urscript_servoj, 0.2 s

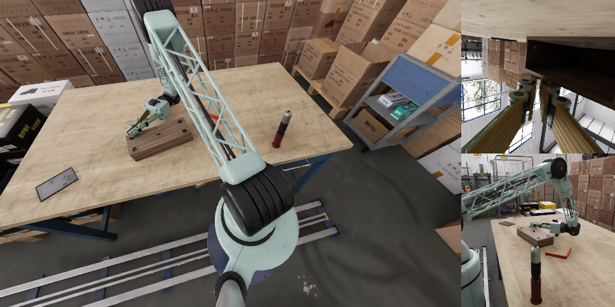R joints 29 66 92 58 102 20, 729 -63 81, -9 100 -1, -100 -9 2, 6. Torso joints 9. Base. Camera 17 148 668, 29 -49 -82, -86 -51 0
servoj([0.5015, 1.1508, 1.6000, 1.0168, 1.7794, 0.3528])
rq_move(246)
set_torso([0.009])
set_base([0.000, 0.000, 0.0000])

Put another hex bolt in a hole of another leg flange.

rq_move(225)
